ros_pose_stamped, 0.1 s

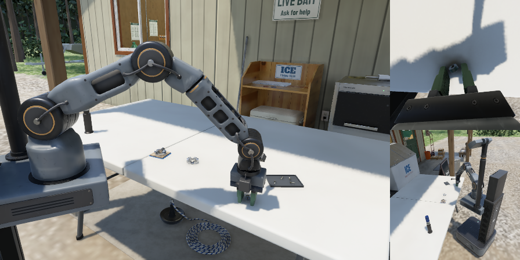R 575 -187 16, 9 9 -99, 69 -73 0, 28. Base. Camera 154 -773 475, 37 87 -32, 92 -39 0
pose: {position: {x: 0.5753, y: -0.1871, z: 0.0160}, orientation: {x: -0.927, y: -0.370, z: -0.058, w: 0.025}}
gripper: {position: 0.0275}
base: {forward: 0.0000, left: 0.0000, turn_left: 0.000}

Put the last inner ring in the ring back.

pose: {position: {x: 0.5789, y: -0.1821, z: 0.0178}, orientation: {x: -0.972, y: -0.224, z: -0.070, w: 0.019}}
